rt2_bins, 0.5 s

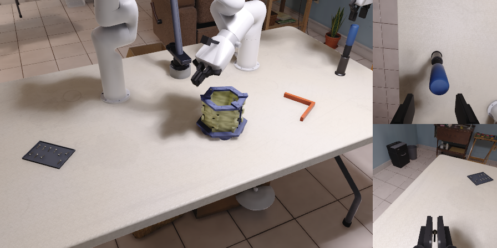R 445 -128 1009, 34 -80 -49, -91 -42 4, 6. L 305 697 1045, 0 0 -100, 10 -99 0, 56. Camera 1307 -566 1572, -72 33 -62, 42 91 0

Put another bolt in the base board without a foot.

0 83 201 99 63 95 125 255 128 128 128 128 128 128 96
